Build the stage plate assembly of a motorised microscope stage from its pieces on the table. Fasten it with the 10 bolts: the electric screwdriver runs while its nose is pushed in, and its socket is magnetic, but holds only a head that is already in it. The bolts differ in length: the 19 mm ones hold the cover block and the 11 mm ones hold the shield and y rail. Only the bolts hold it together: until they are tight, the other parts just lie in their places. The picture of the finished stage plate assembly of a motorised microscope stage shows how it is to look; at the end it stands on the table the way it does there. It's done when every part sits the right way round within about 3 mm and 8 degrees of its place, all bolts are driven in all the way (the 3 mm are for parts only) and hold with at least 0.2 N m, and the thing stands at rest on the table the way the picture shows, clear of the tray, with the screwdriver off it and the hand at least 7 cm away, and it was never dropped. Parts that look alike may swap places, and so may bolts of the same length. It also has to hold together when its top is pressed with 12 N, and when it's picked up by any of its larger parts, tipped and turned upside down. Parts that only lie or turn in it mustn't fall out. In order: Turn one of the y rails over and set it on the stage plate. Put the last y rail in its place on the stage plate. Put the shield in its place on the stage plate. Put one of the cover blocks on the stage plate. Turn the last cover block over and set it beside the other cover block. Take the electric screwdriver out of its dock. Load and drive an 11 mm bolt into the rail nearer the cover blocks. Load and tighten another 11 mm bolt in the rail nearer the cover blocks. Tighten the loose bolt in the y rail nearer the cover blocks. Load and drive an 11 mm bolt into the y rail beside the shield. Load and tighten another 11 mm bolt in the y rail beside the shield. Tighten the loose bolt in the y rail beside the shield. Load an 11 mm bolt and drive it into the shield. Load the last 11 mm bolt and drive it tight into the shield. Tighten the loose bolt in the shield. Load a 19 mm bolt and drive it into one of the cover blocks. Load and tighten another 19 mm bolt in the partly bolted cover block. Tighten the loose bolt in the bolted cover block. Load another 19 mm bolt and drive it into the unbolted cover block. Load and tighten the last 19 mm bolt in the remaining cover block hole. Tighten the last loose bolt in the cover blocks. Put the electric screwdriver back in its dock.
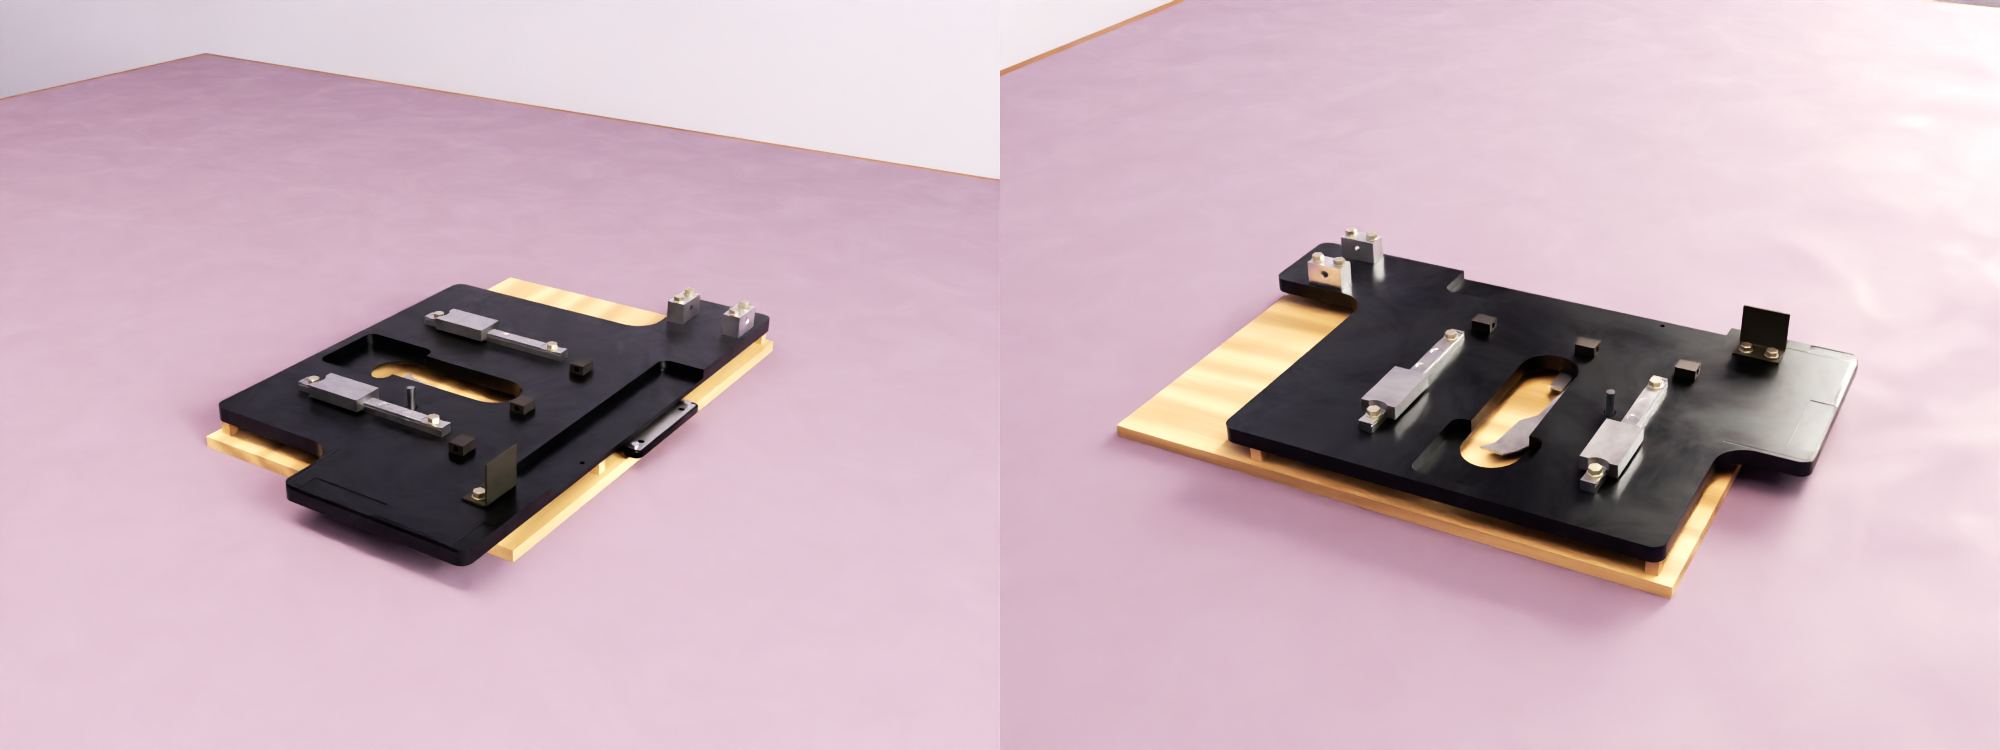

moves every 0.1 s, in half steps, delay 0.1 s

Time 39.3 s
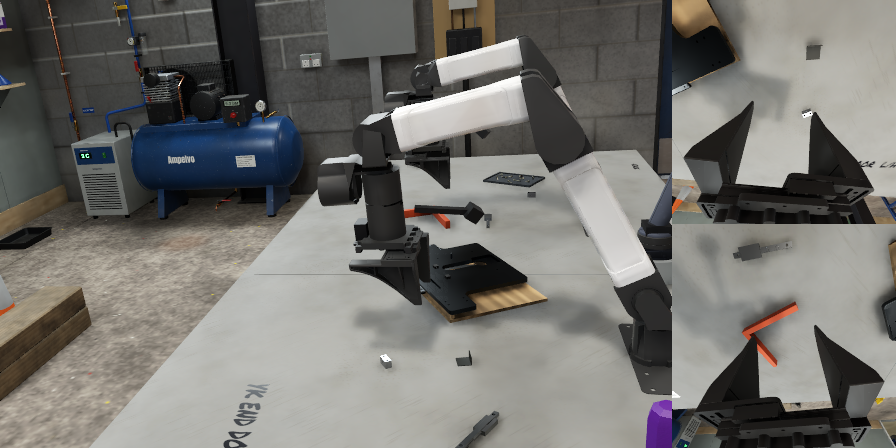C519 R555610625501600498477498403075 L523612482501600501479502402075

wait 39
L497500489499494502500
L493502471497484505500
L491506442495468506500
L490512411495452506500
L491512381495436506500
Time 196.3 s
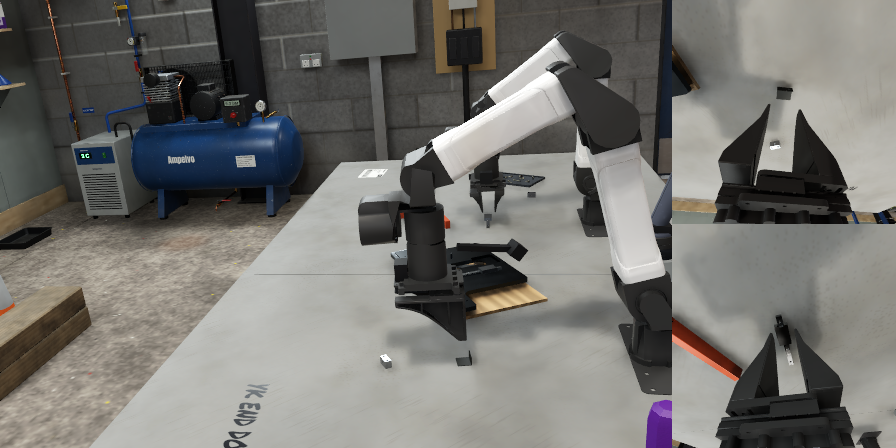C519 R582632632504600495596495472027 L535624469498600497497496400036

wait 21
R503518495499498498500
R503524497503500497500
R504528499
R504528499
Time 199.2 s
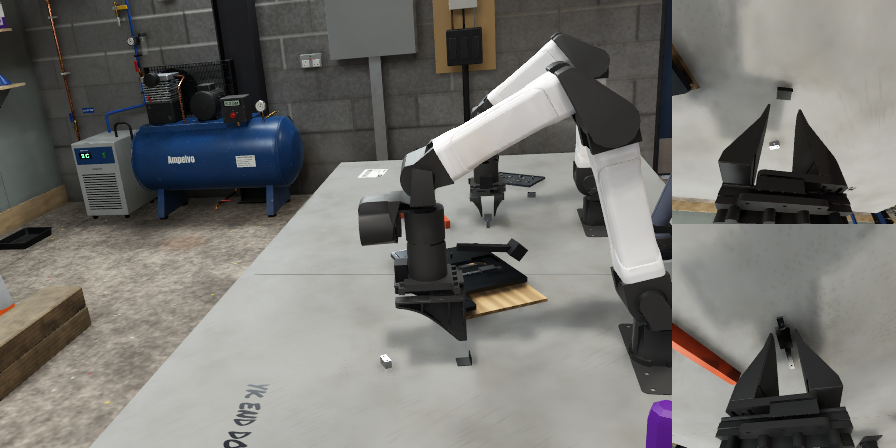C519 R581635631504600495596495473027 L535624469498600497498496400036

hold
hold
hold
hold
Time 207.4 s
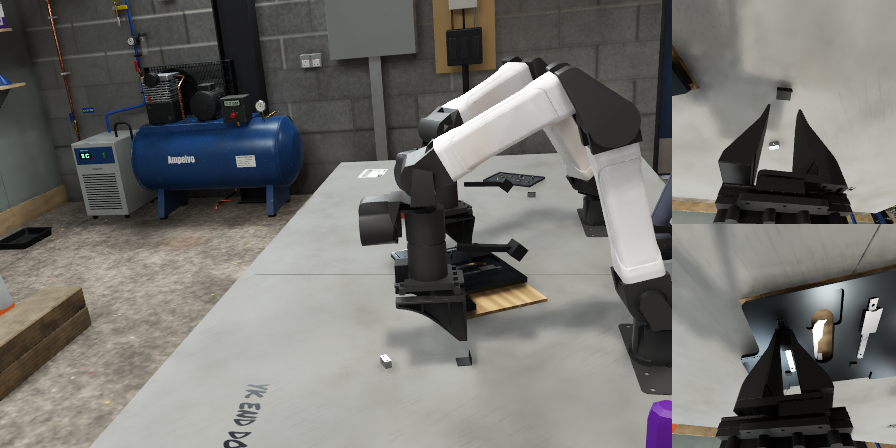C519 R556628565505600497520496402016 L535624468498600496498496400036

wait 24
R503520503
R498524509505502496500
R498526513506504498500
R498528515
hold
R502526514505504496500
hold
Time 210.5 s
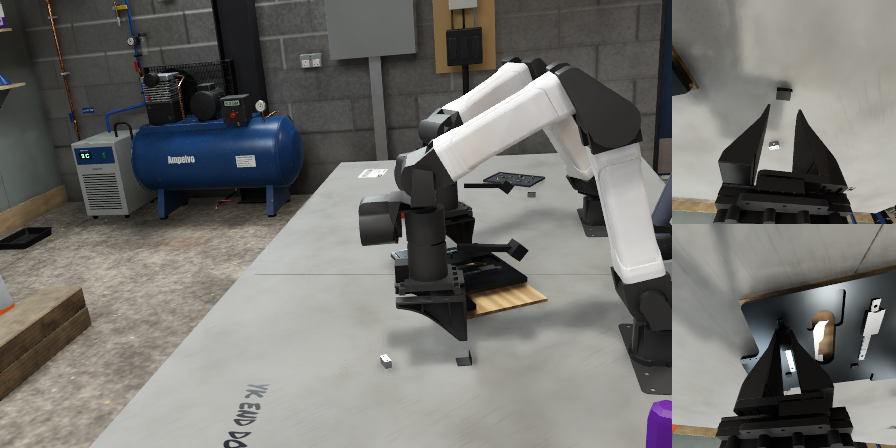C519 R556629566505600497520496402016 L535624468498600496498496400036

hold
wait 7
R501520510506504498500
hold
hold
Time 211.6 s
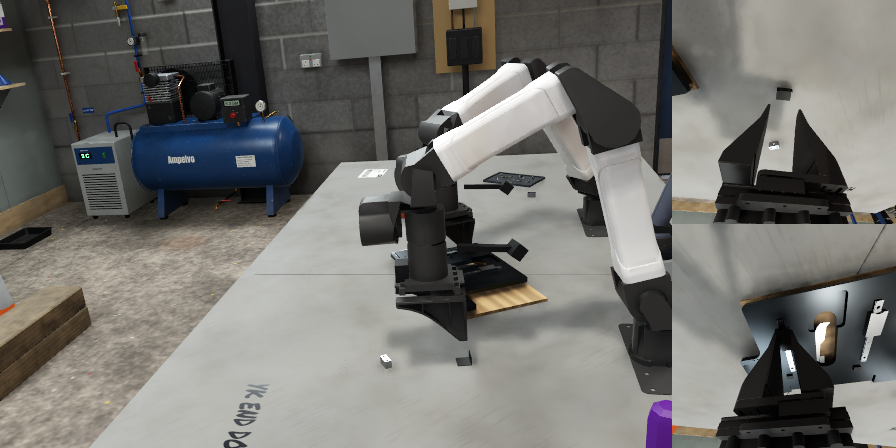C519 R556629567505600498520497402016 L535624468498600496498496400036

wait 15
R494514502502504499500
R488508495499502502500
R485506492
R484506490
hold
R485506492499502502500
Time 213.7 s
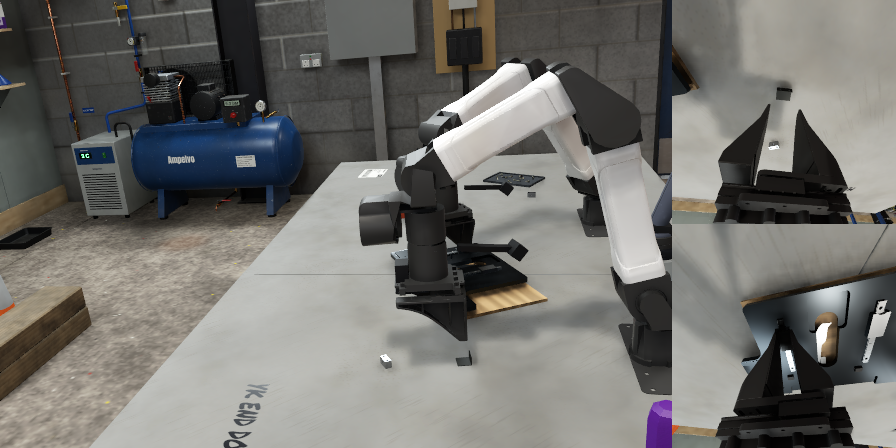C519 R556629566505600498519497402016 L535624468498600496498496400036

R488508493499502502500
hold
hold
hold
hold
hold
hold
hold
hold
hold
hold
hold
hold
hold
hold
hold
hold
hold
hold
hold
hold
hold
hold
R494504495498500501500
R507498494498496499500
R513494494497496497500
hold
R511494497497496497500
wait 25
R510498497
R508508500501498496500
R507518502503500495500
R507522502502500493500
hold
R507522502
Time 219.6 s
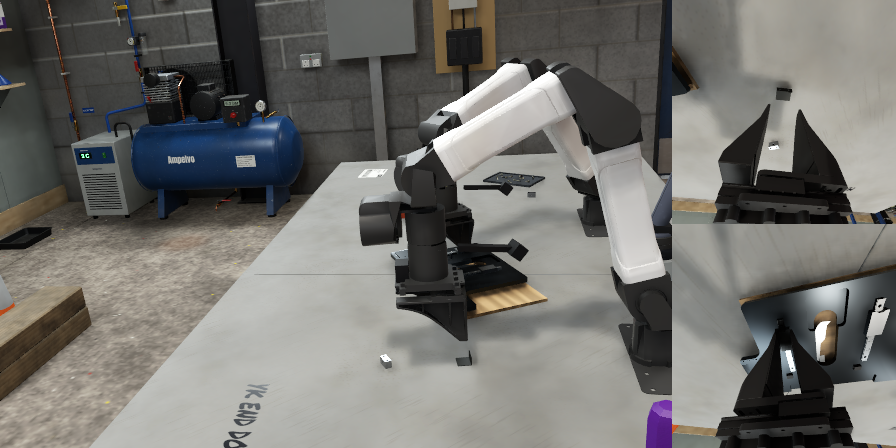C519 R556629566505600497520496402016 L535624468498600496498496400036

hold
hold
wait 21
R507516502503500495515
R504506501501500498511
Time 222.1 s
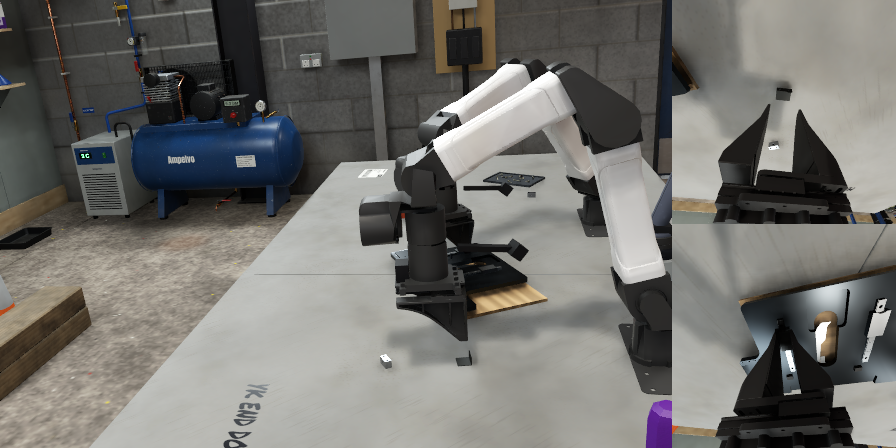C519 R556630566505600497520496402016 L536624468498600496498496400036

R500498500500500500500
R500496500
hold
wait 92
R500486500499500502500 L497496497499496511497
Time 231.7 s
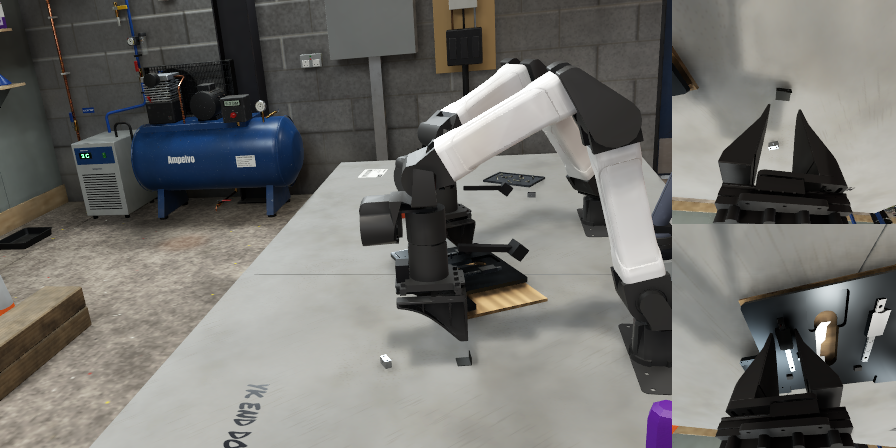C519 R556629566505600497520496402027 L536624468498600496498496400036

R496456501499500504500 L499500498498496521500
R492426494493506506508 L504506499499496538500
R485396479484520509500 L508512500501494558500
R475380458472538512500 L504514499502494577500
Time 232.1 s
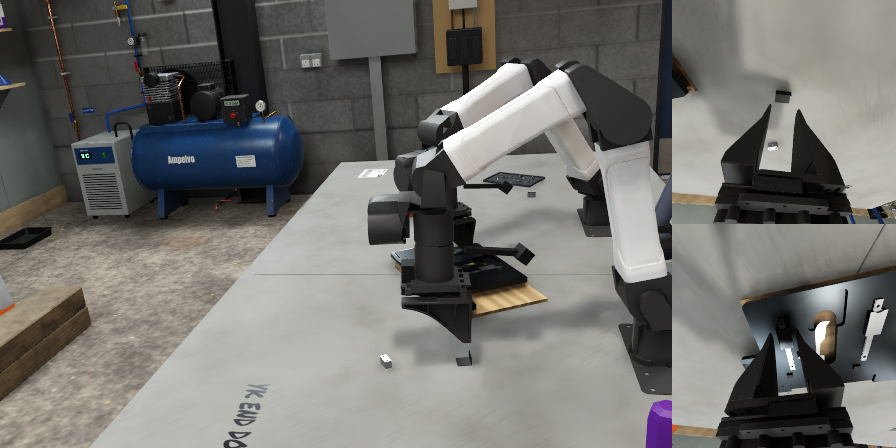C519 R555627566505600497520496402035 L538625468492600497499497400033

R469386432457560515500 L492516502504492591500
R462394415445576512500 L480518504506492596500
R453398406434588509500 L470516505509490591500
R439392395425592506500 L464512505508490583500
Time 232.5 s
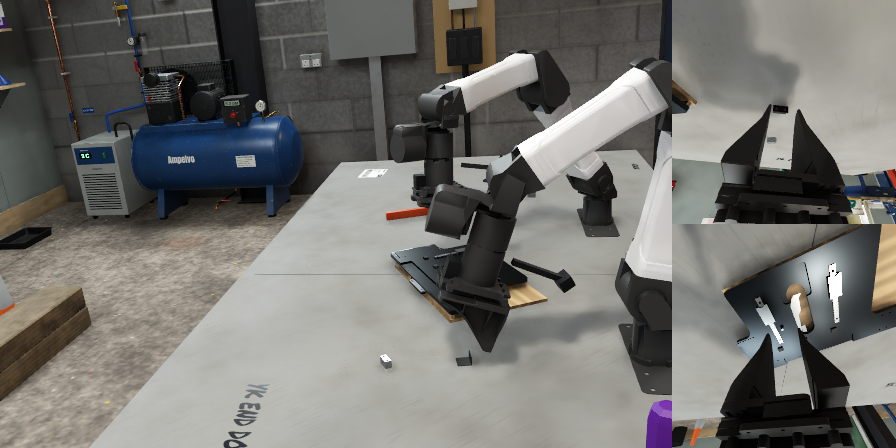C519 R552615559498599483499483401035 L544629468461592499501499400033

R430374394418592504500 L461504503509490572500
R432356399414586499500 L463496503508492560500
R439346410414578492500 L467490502506494548500
R450344423419568489500 L471488502505494536500
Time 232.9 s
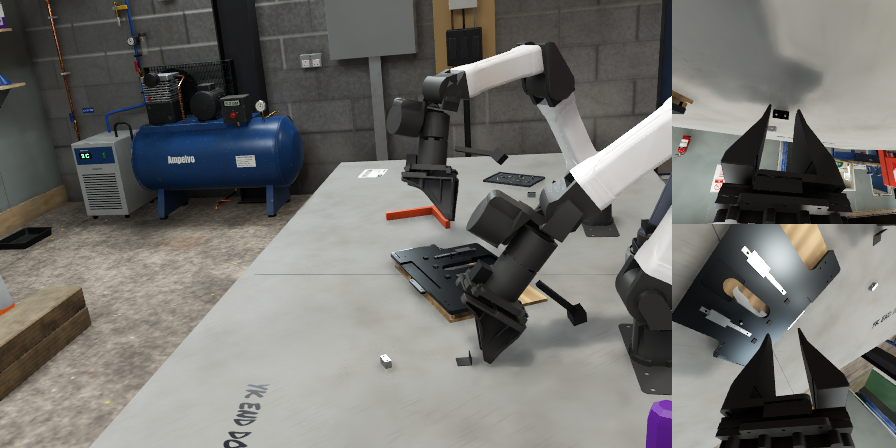C519 R544602547484589457464454419035 L543633468436577501503503400033

R460352437425556487500
R472366450435544484500
R482382462443532486500
R489402472455524489500 L493498498500496508500
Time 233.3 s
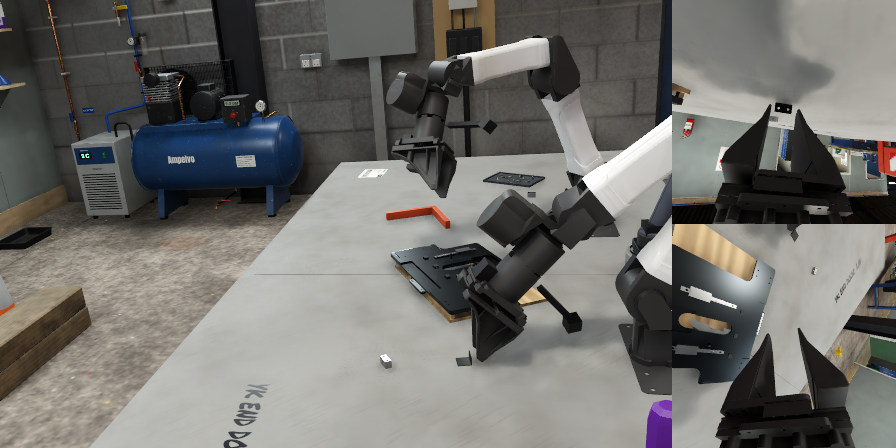C519 R538586539475574438444436447035 L541631469429570501503505400033

R494420479464518492500 L498502499
R498434486474512495500
hold
R503460495485504500500
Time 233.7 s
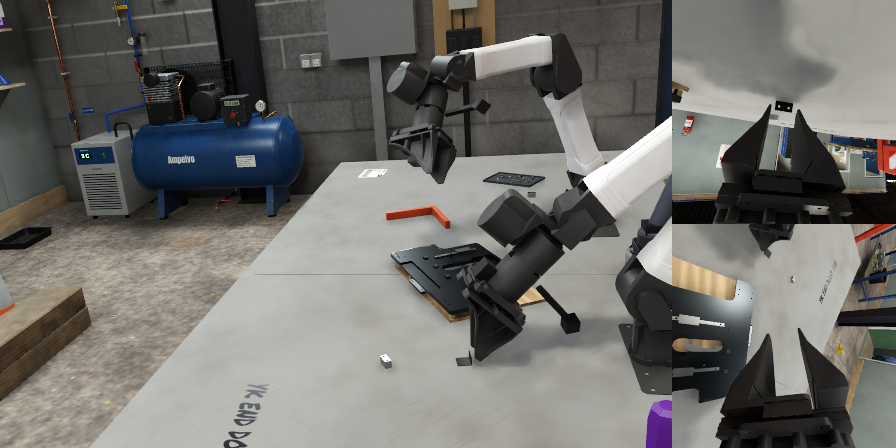C519 R536578536473567430437433461035 L540631469428569501504505400033

hold
hold
hold
hold
hold
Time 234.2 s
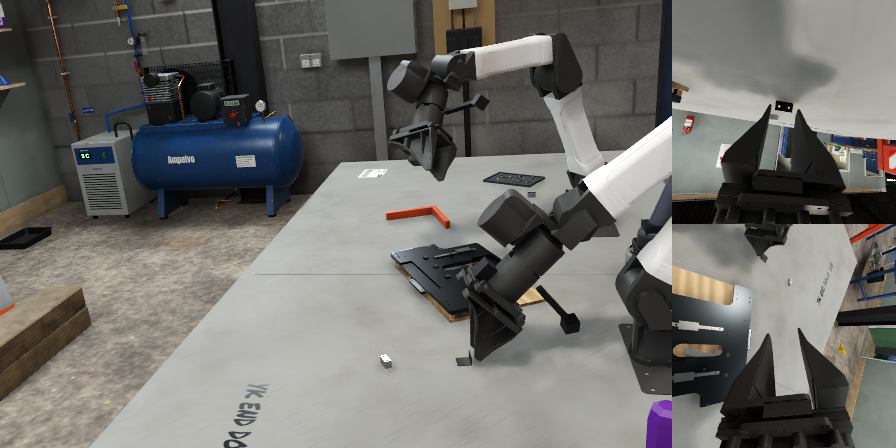C519 R536577535473565429435433463035 L540631469427569501504505400033

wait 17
L496500499
L486498502501502504500
L476494503502504506500
L472494504
L473494506
L472490504500504508500
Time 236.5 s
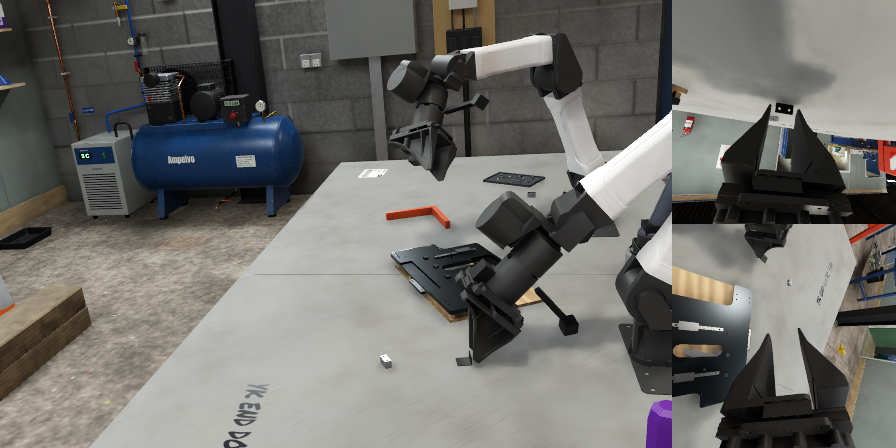C519 R536577535473565429435433463035 L539632469428569501504505400033

L470486505
L472488504
L476492505
L478492504502502506500
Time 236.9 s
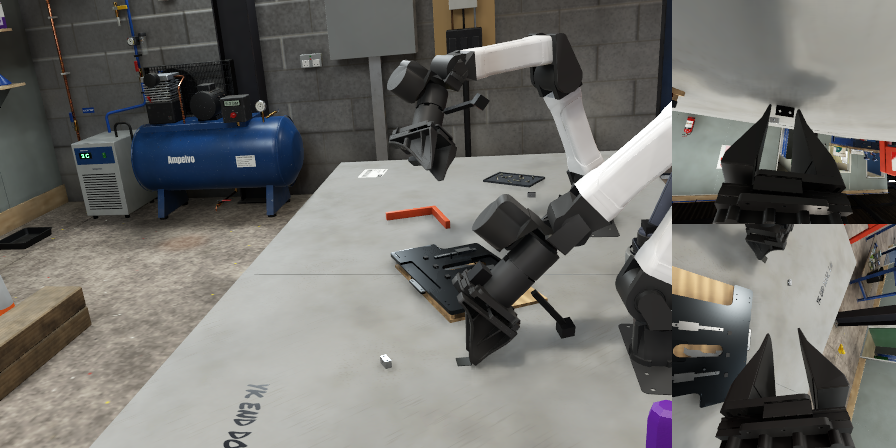C519 R536577535473565429435433463035 L538633469428569501503505400033

hold
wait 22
L484486501498504507500
L479478500493508511500
L477474501491510511500
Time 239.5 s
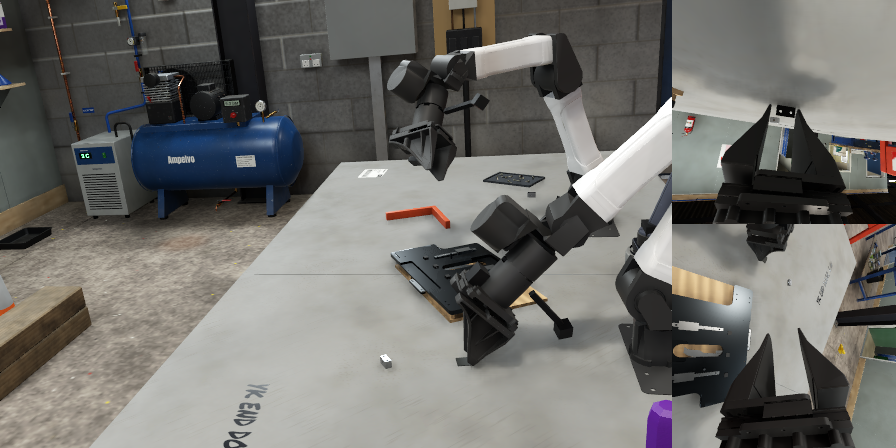C519 R536577535473565429435433463035 L537633469427569502503505400033

hold
hold
L479476500
hold
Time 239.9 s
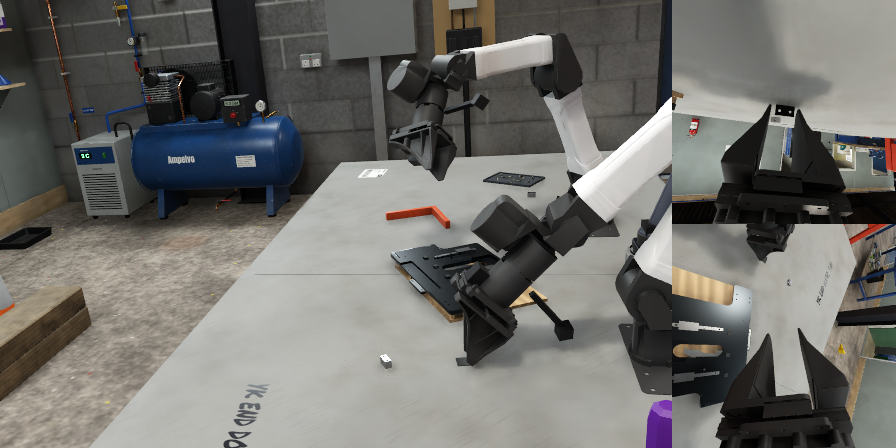C519 R536577535473565429435433463035 L537633469427568502500503400033

hold
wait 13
L480476502499502511486
hold
hold
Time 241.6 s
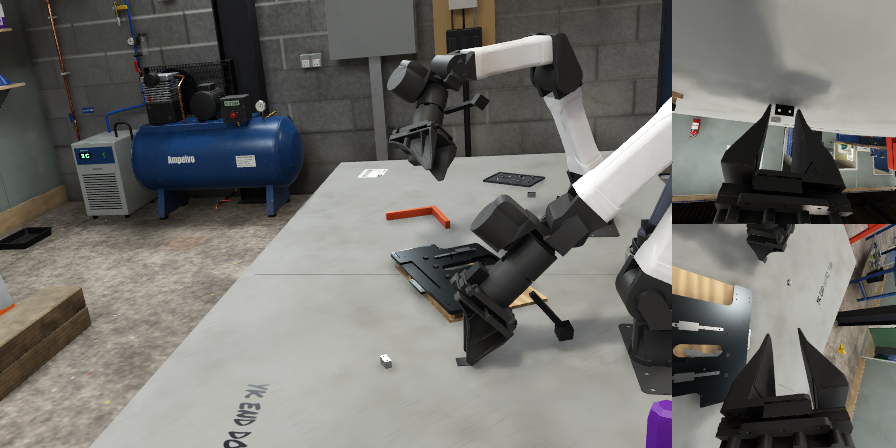C519 R536577535473565429435433463035 L537633469427568502499502400031

hold
hold
L482478501499502511494
hold
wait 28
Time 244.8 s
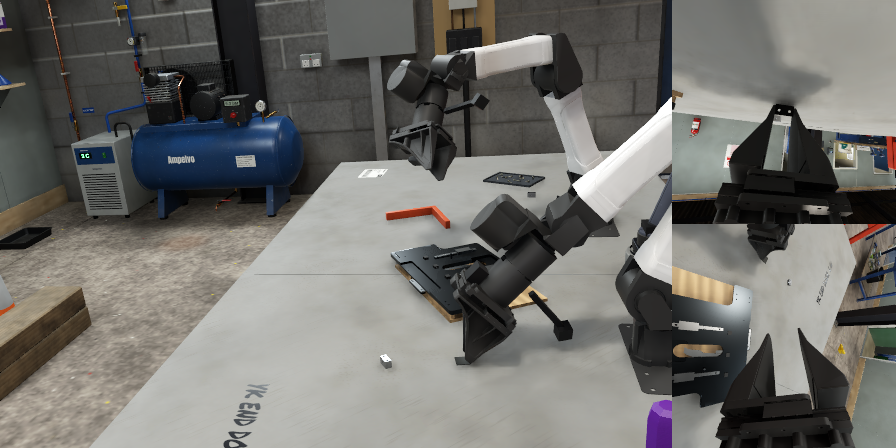C519 R536577536473565429435433463035 L537632469426568502499502400023

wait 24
R504476499493500504507 L484480501
R494498487497502503500 L488468502500502506500
R483524470499502502500 L490452503499502504500
R475546451501502502500 L480424523497518511500
R468566436 L466398548493538525500
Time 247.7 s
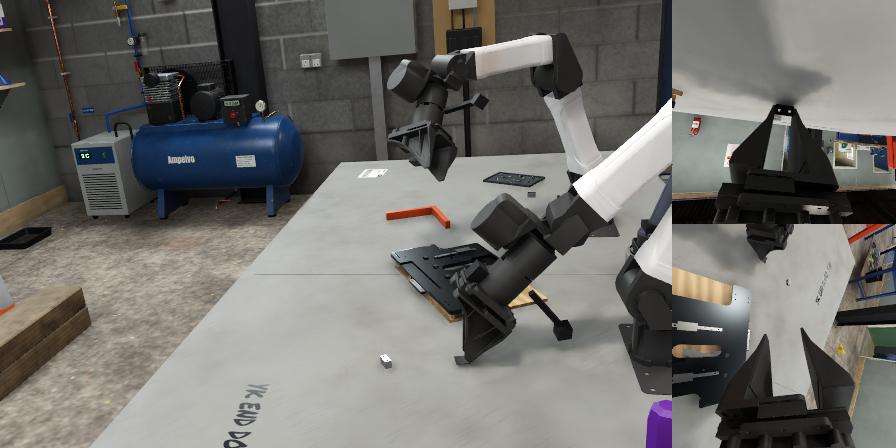C519 R536577535473565429436433464042 L536632469426567502499502400023

R466580429 L462402576486560536500
R468582435 L467422600480578544500
R470566450503504497500 L474430614473588550500
R473544466 L472422623473592562500
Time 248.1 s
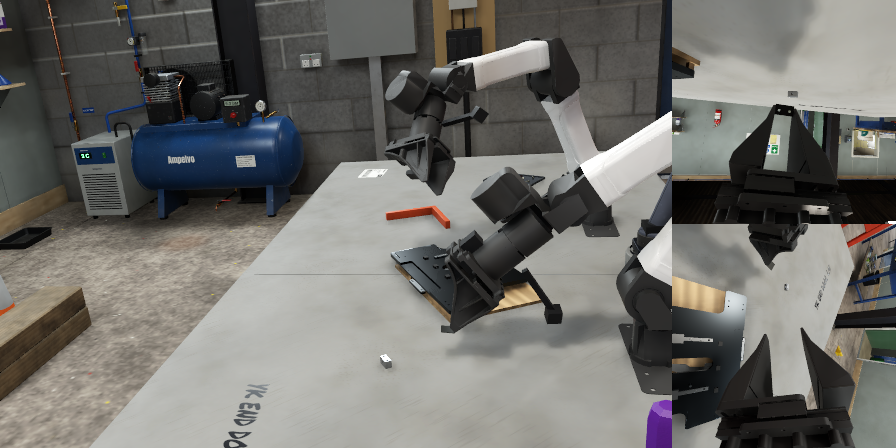C519 R534583526473564428437432463042 L533620476420559513482498402023

L478408628474592573500
R479518485 L486400627474590579500
L497396622477584582500
L506396615479578584500
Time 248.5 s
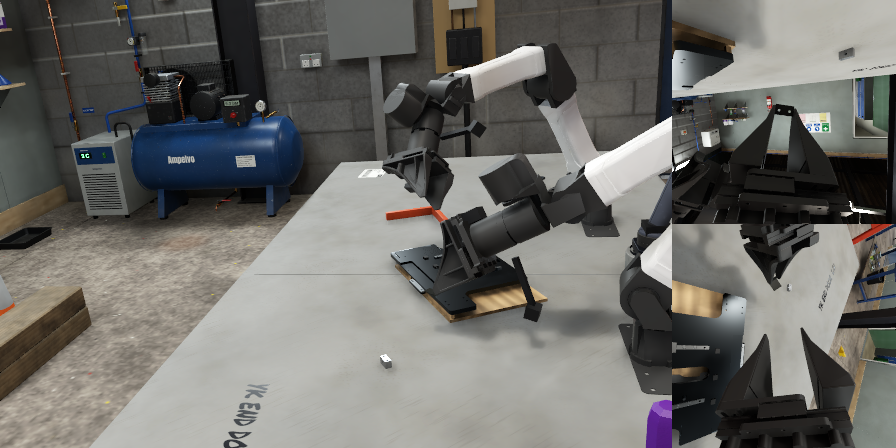C519 R532587523473565429436433463042 L531611492419542540448479417023

L514402602482568579500
R487514491 L521410590485558574500
L523418575490548564500
L523430562492538557500
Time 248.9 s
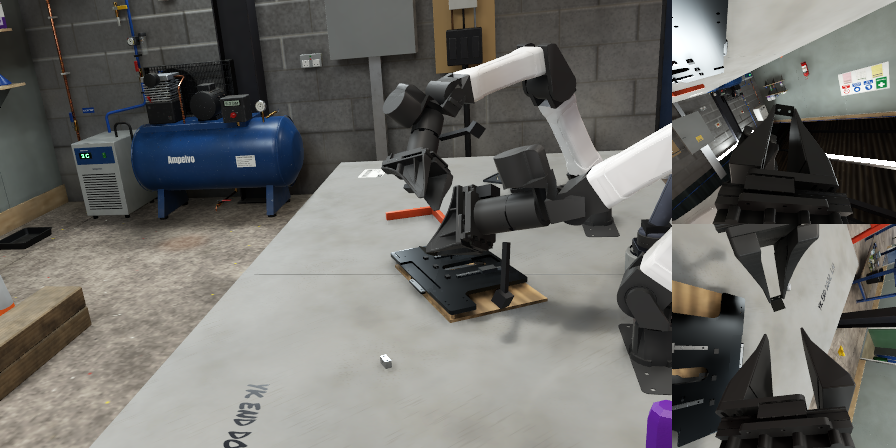C519 R532587523473565429436433463042 L532600507425522563435455439023

L520444546495530545500
L516456533496522535500
hold
L510480512499510517500
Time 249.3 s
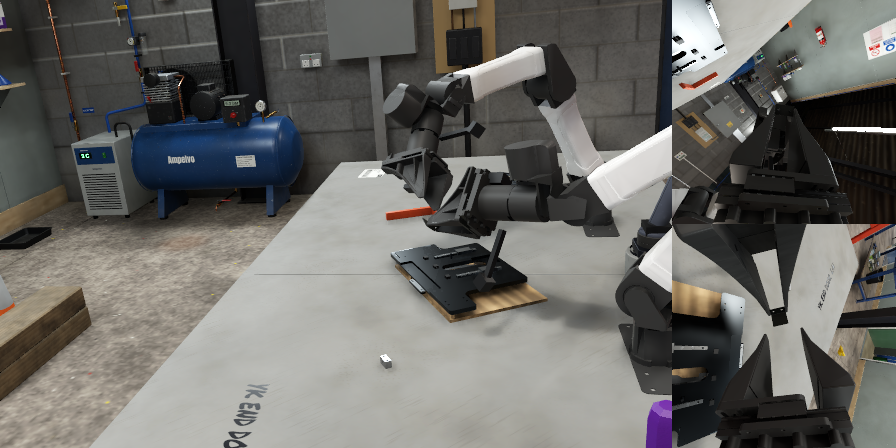C519 R532587523473565429436433463042 L534592514432510573438440450023

hold
L509490508
hold
hold
